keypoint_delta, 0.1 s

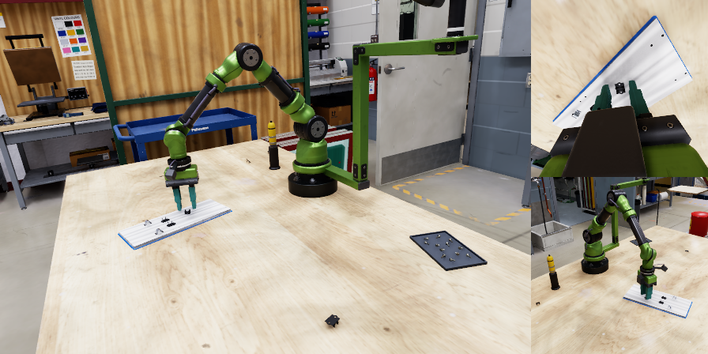R -282 439 1041, 0 100 0, 99 0 11, 34. Camera 473, -3 33 94, 100 8 0

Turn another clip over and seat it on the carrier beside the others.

R500508499500501500500501501
